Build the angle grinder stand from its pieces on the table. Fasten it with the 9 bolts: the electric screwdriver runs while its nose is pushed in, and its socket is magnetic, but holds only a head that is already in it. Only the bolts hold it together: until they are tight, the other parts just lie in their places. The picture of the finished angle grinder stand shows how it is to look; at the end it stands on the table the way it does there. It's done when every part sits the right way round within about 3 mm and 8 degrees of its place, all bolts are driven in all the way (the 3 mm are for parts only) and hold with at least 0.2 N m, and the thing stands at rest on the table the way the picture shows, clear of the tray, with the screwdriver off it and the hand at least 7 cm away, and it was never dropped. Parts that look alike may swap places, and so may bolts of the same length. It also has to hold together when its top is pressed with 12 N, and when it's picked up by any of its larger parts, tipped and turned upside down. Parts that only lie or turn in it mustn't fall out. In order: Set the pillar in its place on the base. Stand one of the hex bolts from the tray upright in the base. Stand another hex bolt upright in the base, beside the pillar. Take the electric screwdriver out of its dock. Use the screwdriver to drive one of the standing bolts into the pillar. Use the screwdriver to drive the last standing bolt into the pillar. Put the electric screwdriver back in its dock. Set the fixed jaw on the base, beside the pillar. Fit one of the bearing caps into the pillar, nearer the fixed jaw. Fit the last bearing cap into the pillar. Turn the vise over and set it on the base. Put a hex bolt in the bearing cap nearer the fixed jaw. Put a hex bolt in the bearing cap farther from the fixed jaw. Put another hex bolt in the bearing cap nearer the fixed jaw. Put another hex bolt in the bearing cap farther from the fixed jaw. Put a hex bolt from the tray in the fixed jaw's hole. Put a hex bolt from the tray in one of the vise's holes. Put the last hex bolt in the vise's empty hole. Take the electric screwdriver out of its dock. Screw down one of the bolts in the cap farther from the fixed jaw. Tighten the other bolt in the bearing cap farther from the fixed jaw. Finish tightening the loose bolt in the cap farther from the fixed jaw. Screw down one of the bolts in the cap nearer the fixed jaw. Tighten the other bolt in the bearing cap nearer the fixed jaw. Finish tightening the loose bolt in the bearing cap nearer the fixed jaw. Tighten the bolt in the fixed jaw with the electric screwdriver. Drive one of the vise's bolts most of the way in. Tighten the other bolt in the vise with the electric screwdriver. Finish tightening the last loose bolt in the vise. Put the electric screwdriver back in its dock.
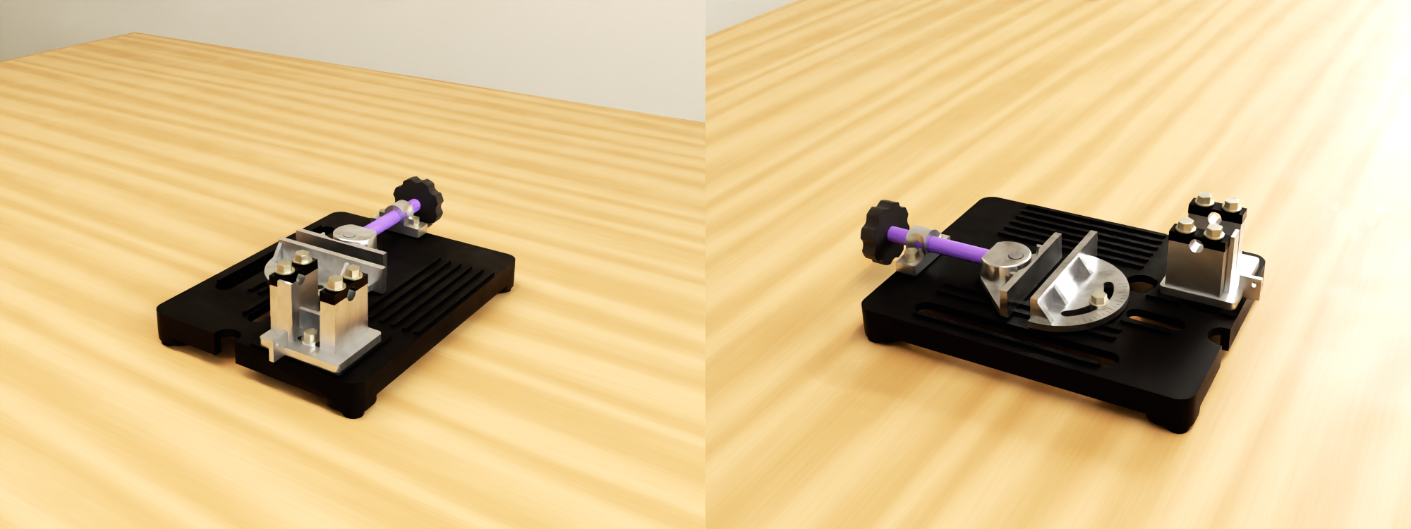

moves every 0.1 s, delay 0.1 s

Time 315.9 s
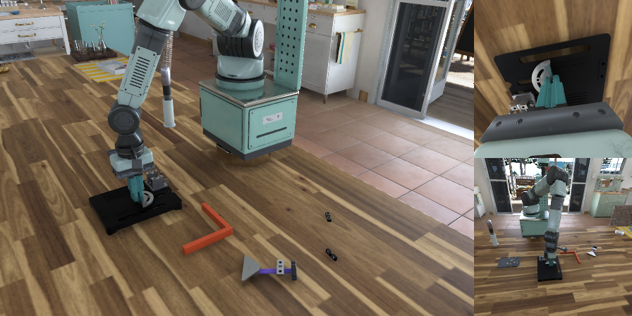C528 R436644463501600499417501444004e472513476

R500503498
R499502498
hold
R498502500
R500502500
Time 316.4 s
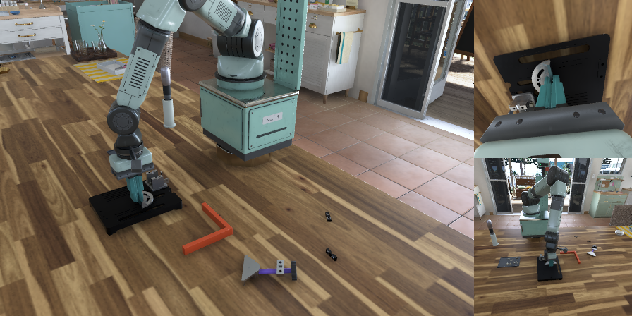C528 R436644462502600499417501444004e472514476

hold
R500501499
R500502499500500501500
R500503499
R500503500499500501500
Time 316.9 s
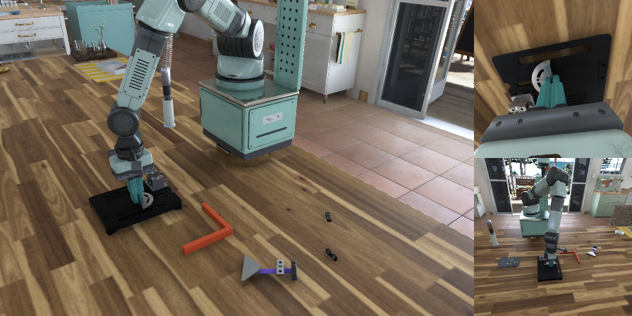C528 R436645462501600499417501444004e472514476

R500504500
hold
R500504500500500501500
R500503500
hold
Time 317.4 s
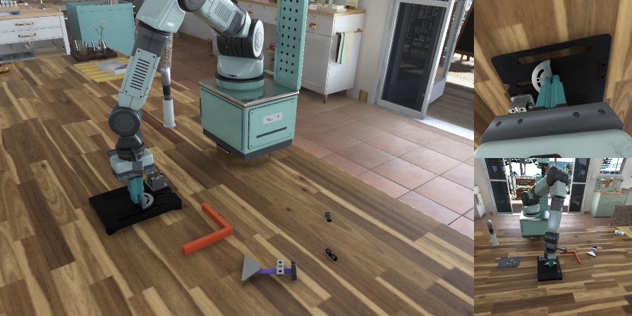C528 R436645462500600499417500444004e472514476

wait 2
R500502500
R499502501
R500503501
R501503501
hold
R501502500
R501503499
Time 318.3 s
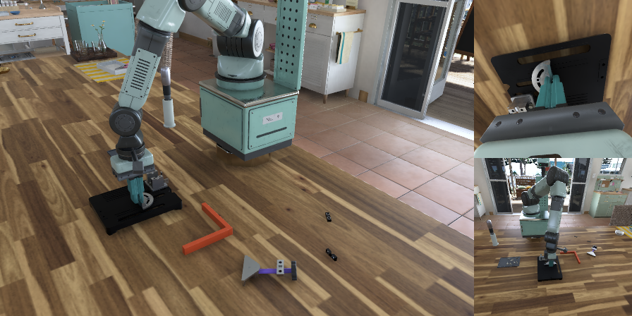C528 R436645462500600499417499444004e472514476

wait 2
R500503499
R499502498
hold
R499503499
R498503500
R497502500
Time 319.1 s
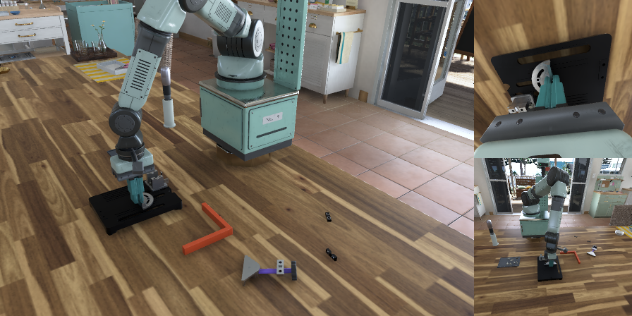C528 R436645462500600499417500444004e472514475

R498502500
R498502501
R498502502
hold
R499503503
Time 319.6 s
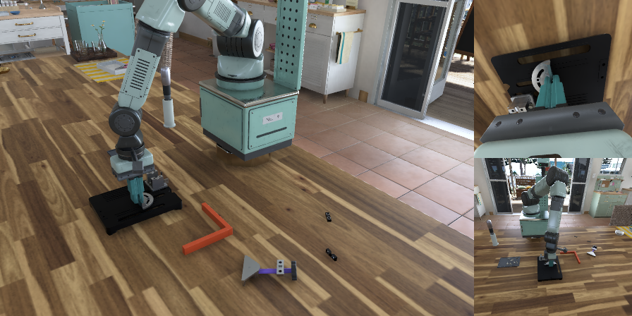C528 R436645462500600498417499444004e471514476

R500503502
hold
R501502502
R502503502
R502503501
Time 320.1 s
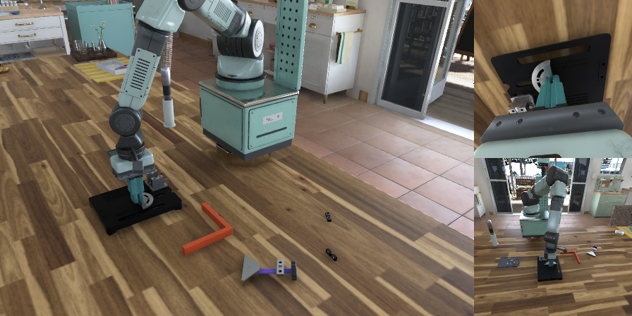C528 R436645462500600498417499444004e471514476

R502503500
R502503499
R503503499
R502503498
R501503497
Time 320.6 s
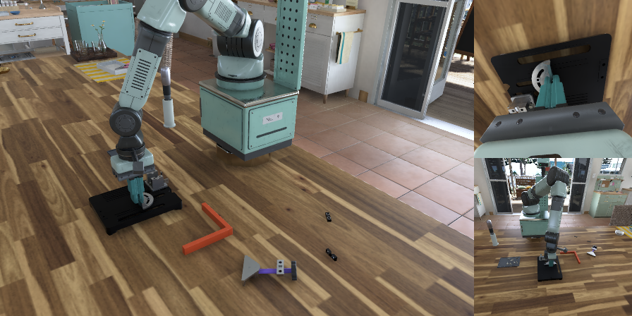C528 R436645462500600499417499444004e472514475

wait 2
R500502497
R499502497
R498502497
hold
R498503498
R497502499
R497502500
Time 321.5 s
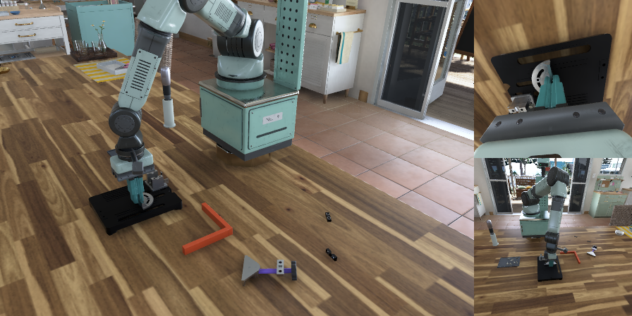C528 R436645462500600500417500444004e472514475

hold
R498502501
hold
R499502502
hold
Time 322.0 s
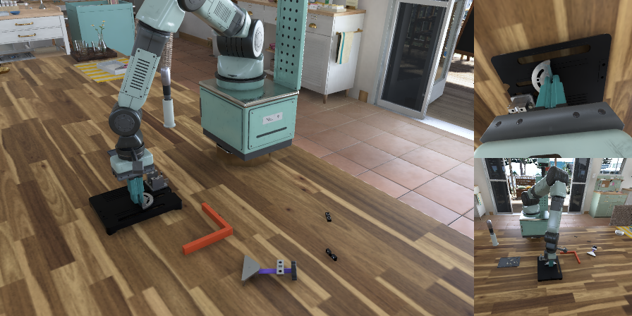C528 R436645462500600499417499444004e471514476

R500503501
hold
hold
R501502500
R500503500
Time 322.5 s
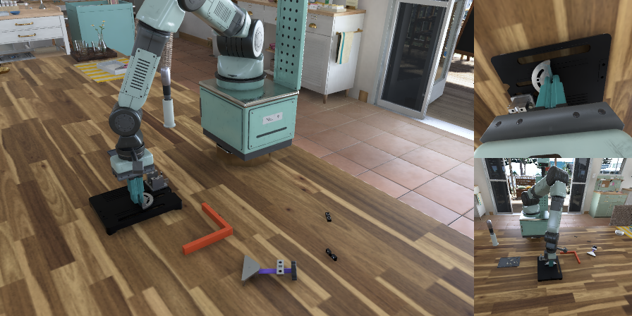C528 R436645462500600499417499444004e471514476

hold
R500503501
R501503500500502501500
R500502500
R500503500500500500500
R500503500499497500500
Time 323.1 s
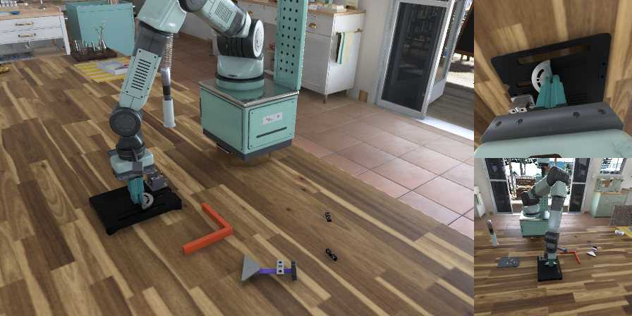C528 R436645462500600499416499445004e472514475

hold
R500503500500500501500
R500502501500502501500
hold
R500503500500502500500
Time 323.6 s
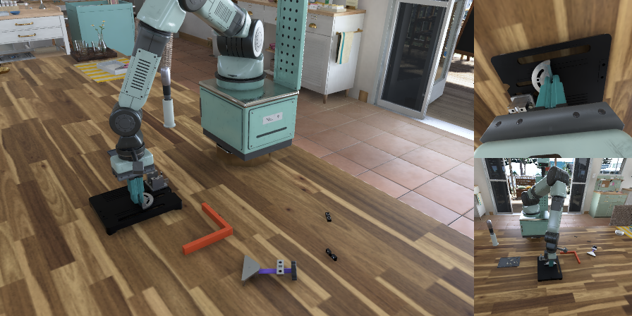C528 R436645462500600499417499445004e472514476

R500503500500501500500
R501503500500498500500
R501503500500496501500
R501502500500498501500
R501503500500501500500
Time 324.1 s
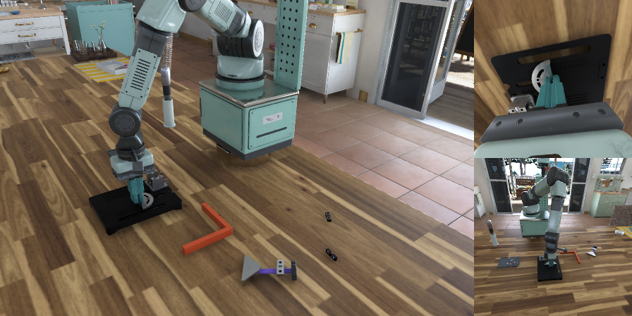C528 R436645462500600499417499444004e472514476

R501503500499502500500
R501503499499503500500
R500503499500501500500
R501502499500499500500
R500503499499497500500
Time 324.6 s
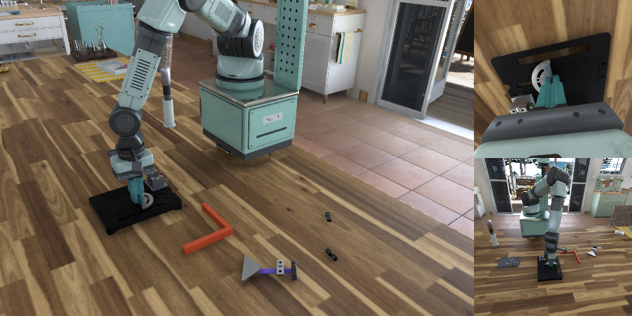C528 R436645462500600499416500446004e472514475

R500503499499497500500
R499502499500499501500
R499502499500501501500
R499502500499503500500
R499503500
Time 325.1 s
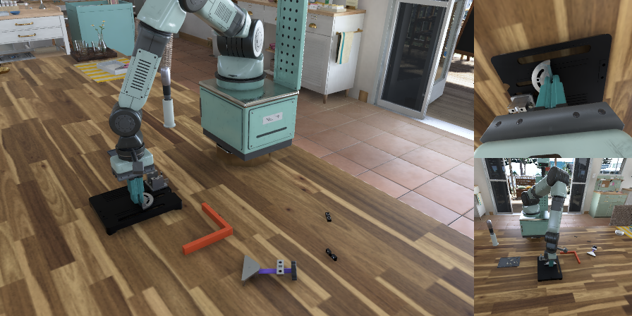C528 R436645462500600500417500444004e472514476

R499503500500500501500
R500502501500497501500
hold
R500503501
R501503500
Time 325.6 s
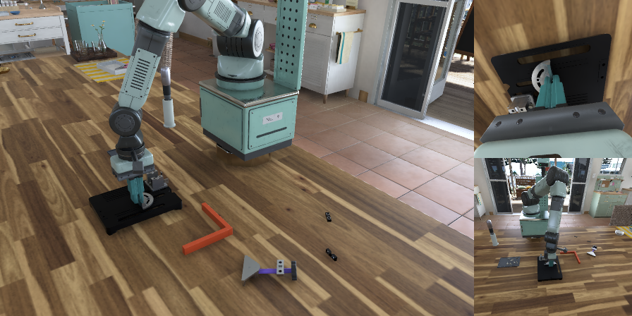C528 R436645462500600499417499444004e471514476

R501503501500502500500
R501503500500503500500
R502502500500501500500
R502503499500498501500
R501503498500496500500
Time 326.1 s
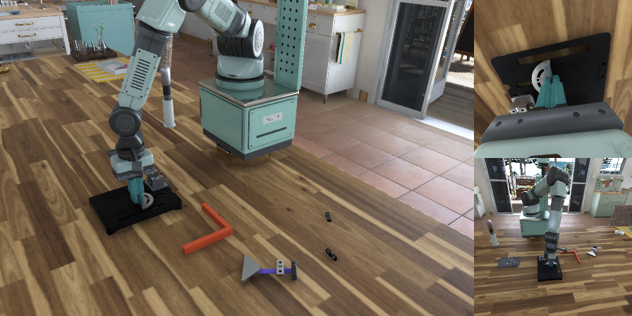C528 R436645462500600499416499445004e472514476

R501503499500498500500
R501503498499500500500
R500502498
R499502498499502500500
hold
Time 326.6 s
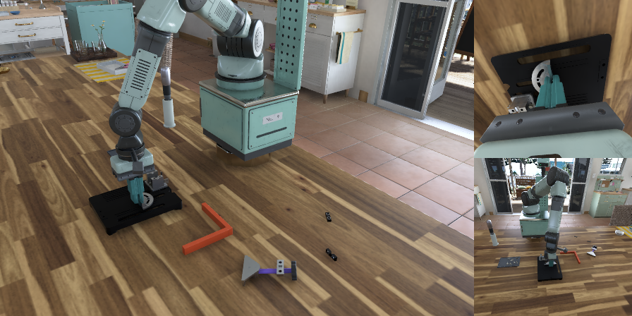C528 R436645462500600499417500444004e472514475

R499503498
R498503499499498501500
R498502499499497501500
hold
R497502500500501501500
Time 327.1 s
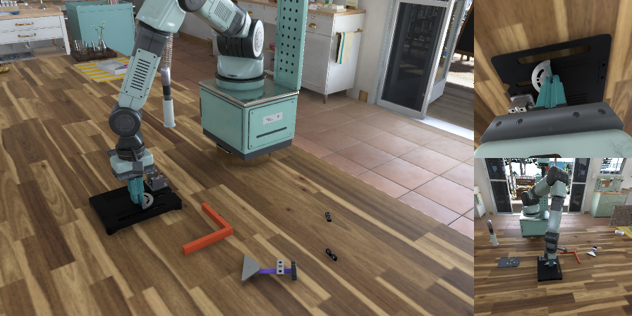C528 R436645462500600499418500443004e471514476

R498502501500503501500
hold
R498502502
R499502502500498501500
R500503502500497501500
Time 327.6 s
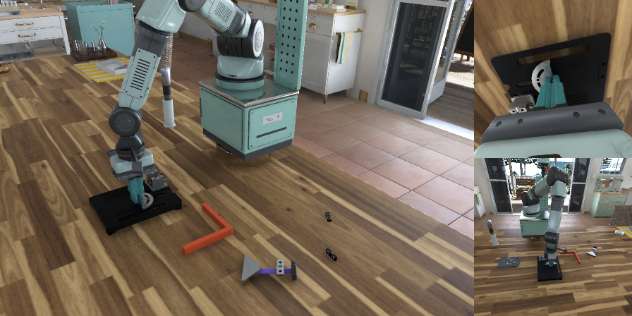C528 R436645462500600499416499445004e472514476

hold
R500503503500501500500
R501503502500502500500
R502503502
R502503501501501501500
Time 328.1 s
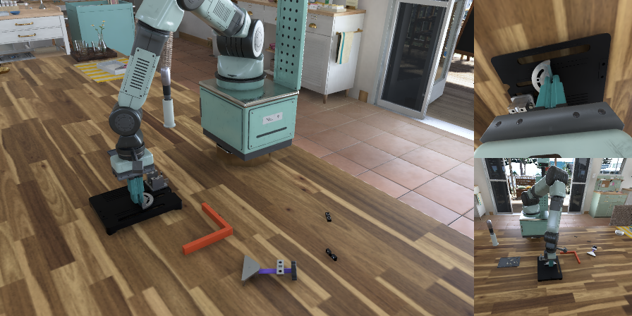C528 R436645462500600498417499445004e471514476

R503503500501500500500
R503503500500498500500
R503503499500497500500
R503503498
R503503498500500500500
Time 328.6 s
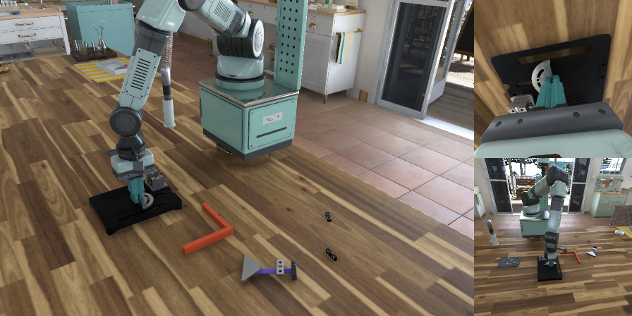C528 R436645462499600499417499444004e472514476

R502503498499502500500
R502503498499503500500
R501503497
hold
R501502497
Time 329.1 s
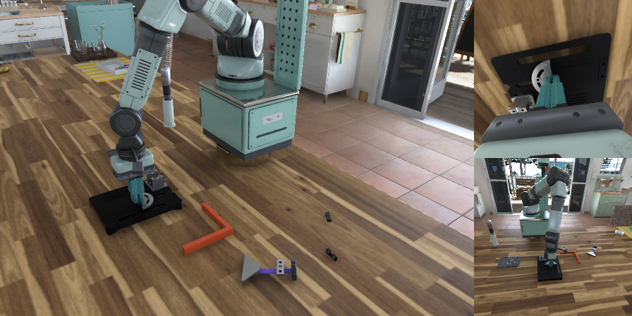C528 R436645462500600500416499445004e472514475

R500502498
hold
R501502497
hold
R500503498
hold
R500502497
R500502498
hold
R500502498499500500500
hold
R500502497499499500500
R500503498499497500500
hold
R500502497499499500500
R500502497499502500500
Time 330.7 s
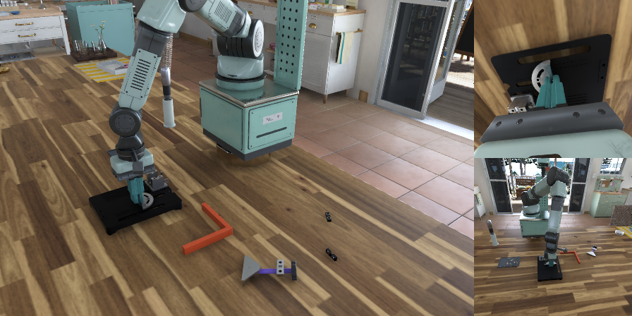C528 R436645462500600499417500443004e472514476

R500502498499503500500
R499502498499501501500
R499502498499499501500
hold
hold
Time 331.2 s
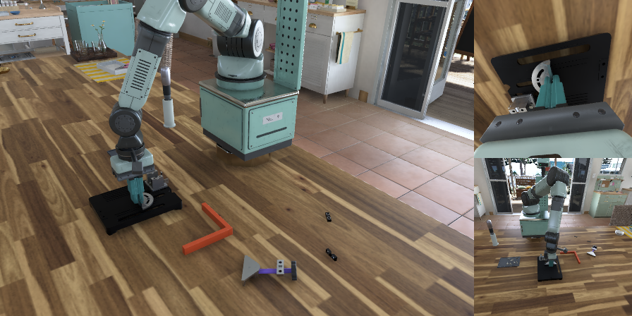C528 R436645462500600499416500445004e472514475

hold
hold
Re482497510
hold
R499502498499499500514
R499502498499499500510
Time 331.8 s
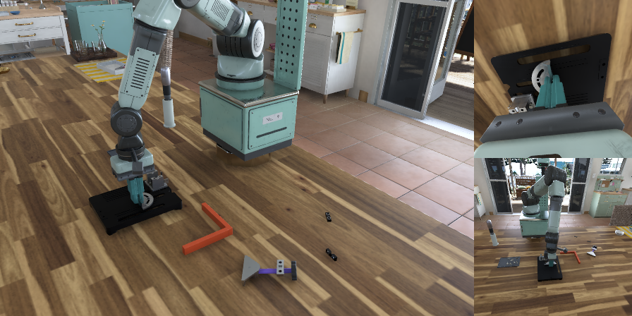C528 R436645462500600500417500445004e468513478

hold
hold
hold
hold
hold
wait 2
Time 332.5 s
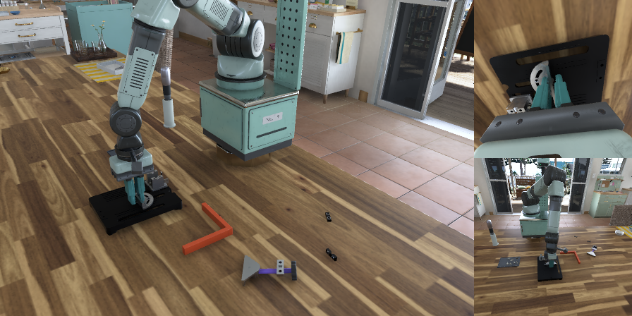C528 R435645462500600499417499444014e468513478

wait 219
R501501500
R501494500
R501485499
R501477498500497500500
R504475495500493500503
R509483489500485499500
R514492484499477499506
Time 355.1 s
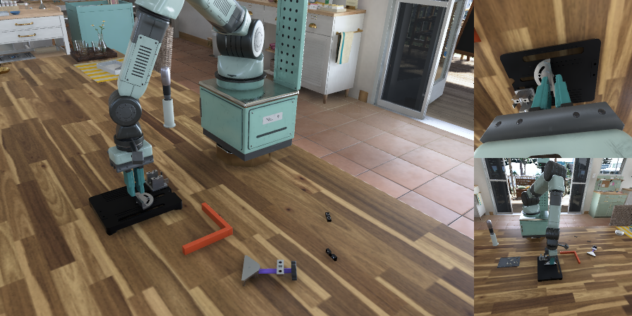C528 R436637461500600499420499440014e472507480

R518498480499472499500
R520500480499471499503
R520500481499472498500
R521500481499472498503
R521501482499472499500
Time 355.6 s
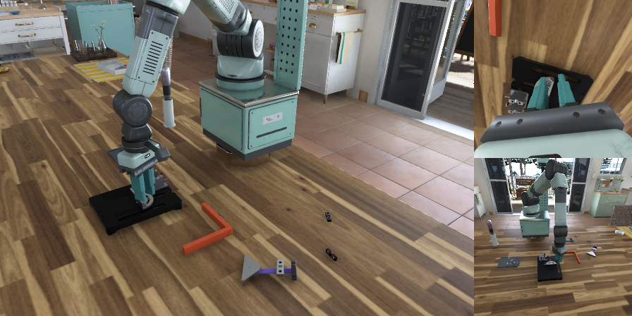C528 R446635450503600498460499408026e475506480

R521502481498471499504
R520503482498471498500
R522504482498471498503
R521503483498472499500
R522501483498472499503
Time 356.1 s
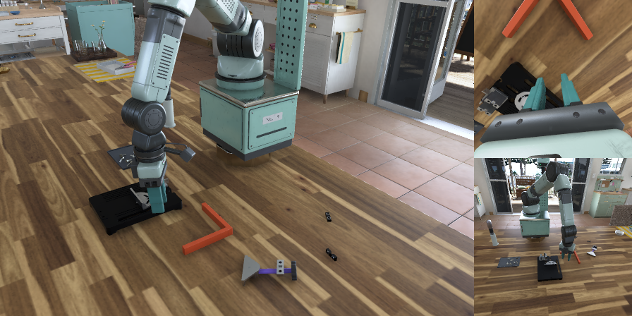C528 R457636440507600497512497401033e476508478

R522501483498472499500
R523501485498472499503
R525501485498471499500
R525500485498471498503
R525500487498471498500
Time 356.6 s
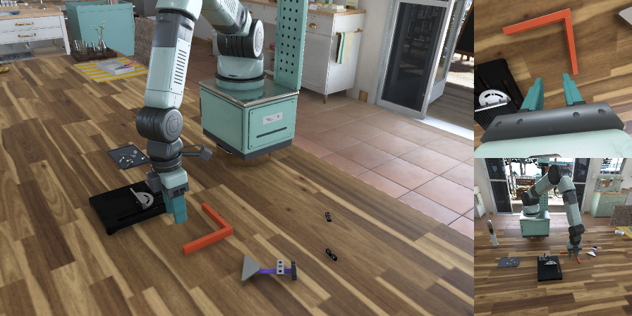C528 R468637433509600498555493417039e477510476

R525500489498472498503
R527500488497471499500
R526500488497472499500
R527500488497472498500
R527500489497472498500
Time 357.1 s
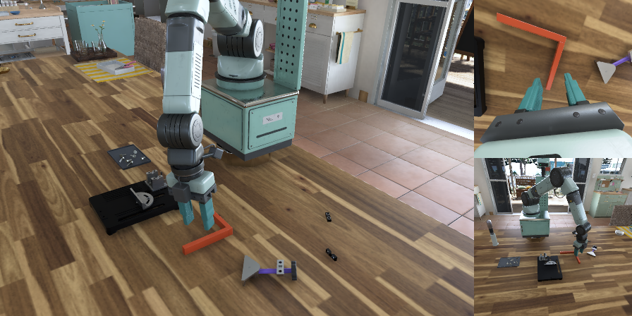C528 R481637426512599500589489456045e479512474

R527501491497472498500
R527501491497471498505
R526501492497472499500
R528500492497471499500
R527499493497472498497
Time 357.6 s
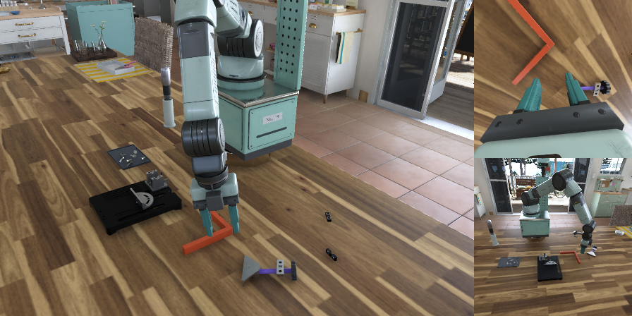C528 R495637420515599501599485507050e481516471

R528499493496472498500
R528500494496472498500
R529501494497472498500
R529501494497471498500
R527501496496472498500
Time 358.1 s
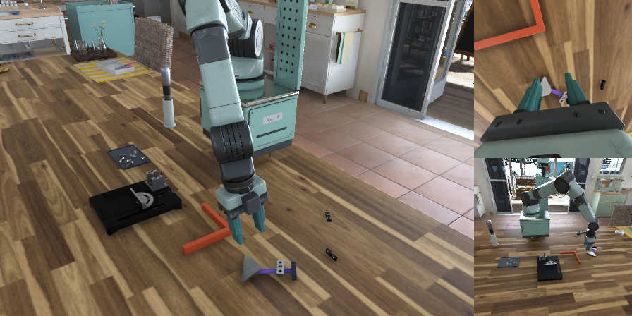C528 R510637416517599503582484556047e484520468

R528500496496472497500
R529500496496472497500
R529499496496472498500
R528498498496472498500
R528498499496472497500
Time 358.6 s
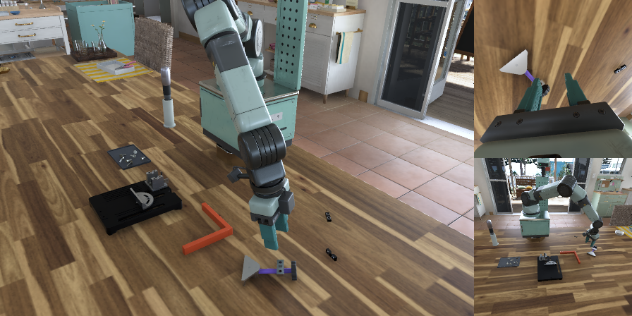C528 R524637414518598505543487589047e488525465

R528499499496472497500
R530500500496471497500
R529500501496472497500
R528499501495473497500
R528499502496473497500
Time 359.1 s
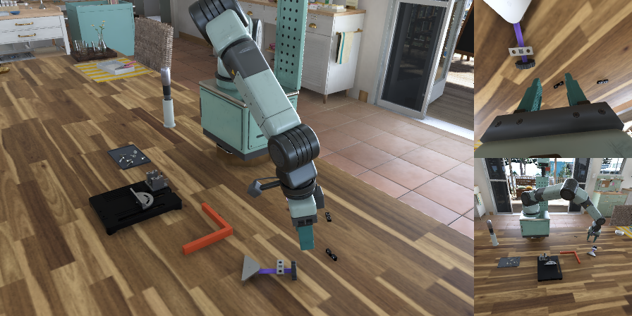C528 R539636413519598508492493599047e492530463

R524499502497478498500
R518499502497484498500
R510499502498491499500
hold
hold
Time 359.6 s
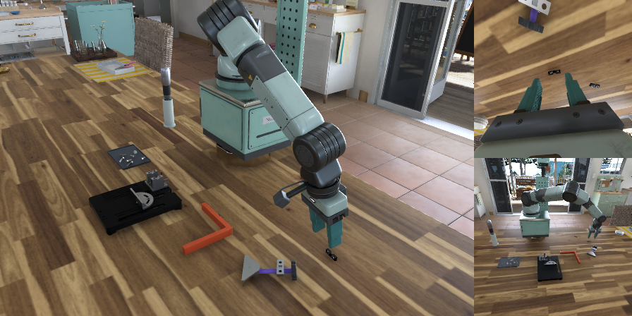C528 R550636414519598509457500590047e496533461

hold
hold
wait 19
R500502500
R501510500
R501518501
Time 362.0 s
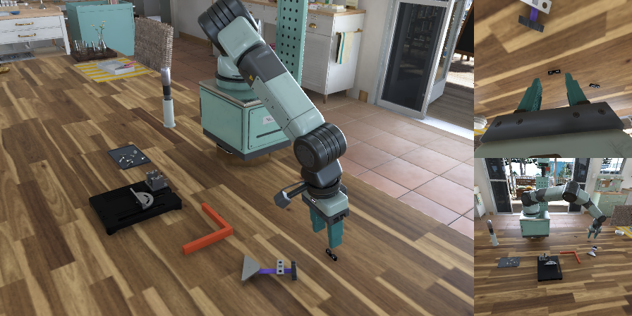C528 R550637414519598509458500591047e497534461

R501525502
R501526503
R502524503
R502518503
R502511502
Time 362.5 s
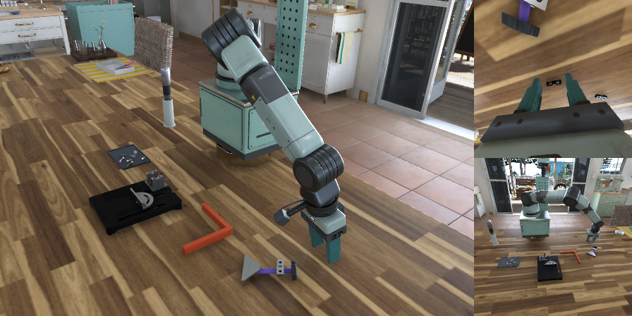C528 R551649415519598509458500591047e498541460

R501505501
R501502500
R500502500
R500502500
R500502500
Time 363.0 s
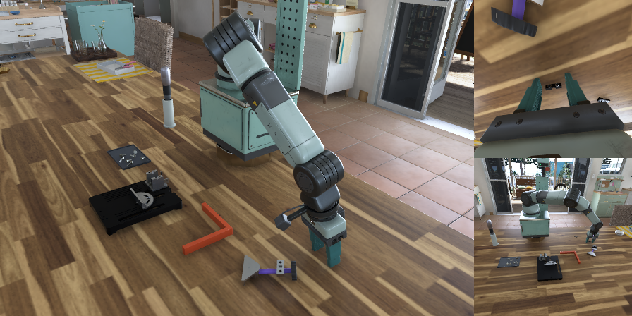C528 R552651416519598509458500591047e499543459

hold
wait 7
R501501500
R502501499500500500460
R502500500500500500460
R501500500500500500460
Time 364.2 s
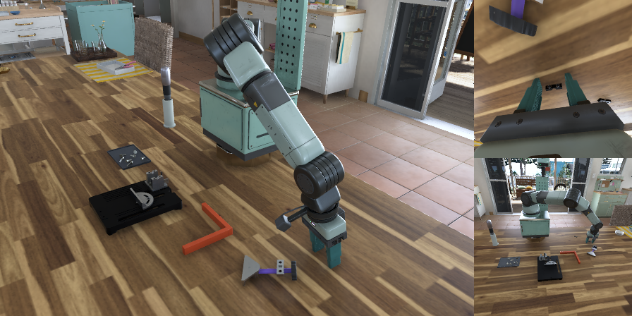C528 R552652416519598509458500591047e499543459

R500500500500500500461
R500500500
hold
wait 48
R500499500
R500492500
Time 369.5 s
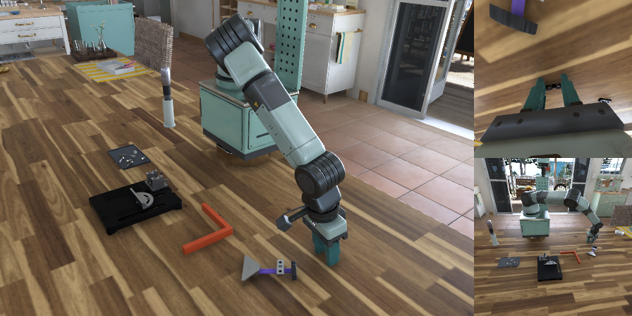C528 R552651416519598509458500591033e499543459

R499483501
R496476502501501501500
R492475505503503502500
R484480510506506505500
R474487516509509509500
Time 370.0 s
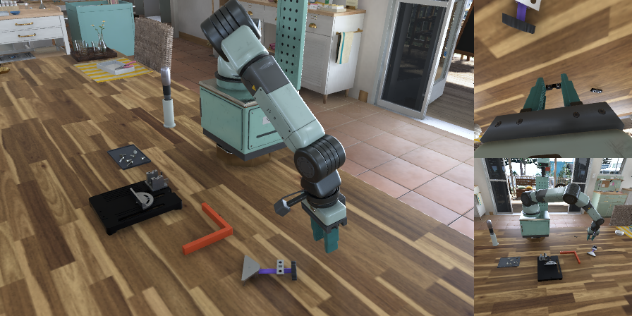C528 R550642417518598511461497592033e498536460

R462492521512512513500
R453493526514515516500
R449494529515516518500
R449494529514516519500
R448494529513516520500
